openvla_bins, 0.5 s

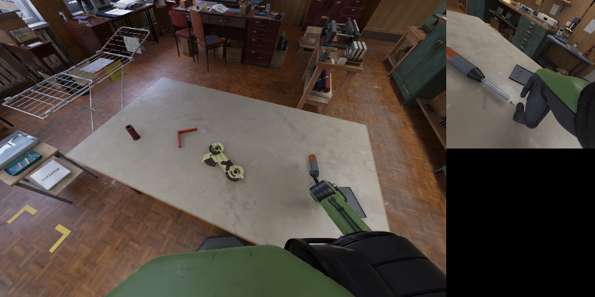R 475 230 713, 5 46 89, 100 -3 -4, 6, tips 18 32 106, 18 62 108, 7 43 74, -10 40 66. Base. Head -5 54. Camera 1505, 0 -59 -81

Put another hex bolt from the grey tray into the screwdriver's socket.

131 134 133 128 128 130 16 128 128 128 128 128 128 128 128 128 128 128 128 128 128 128 128 128
